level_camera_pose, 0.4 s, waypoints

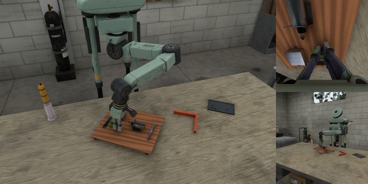R -109 732 730, -12 99 6, -40 1 -92, 6. Base. Camera 779, -1 58 81, 100 1 0
R473683433488599506460501408006 B500500500

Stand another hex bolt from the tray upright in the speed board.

R472681432488599506460500408007
